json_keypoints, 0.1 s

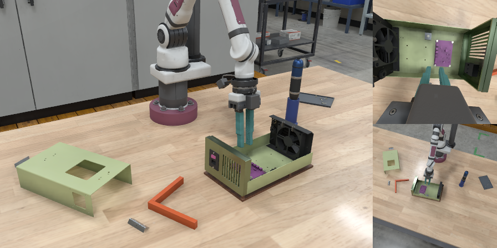R 393 13 77, 18 -5 -98, 9 -99 7, 21. Camera 1120 -579 583, -78 44 -44, 49 87 0
{"arm": {"points": [371.4, 19.2, 194.9, 390.9, 33.6, 75.7, 394.7, -6.7, 78.3]}}

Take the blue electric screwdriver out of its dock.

{"arm": {"points": [372.8, 34.4, 221.5, 386.7, 67.7, 101.4, 403.4, -3.4, 105.9]}}
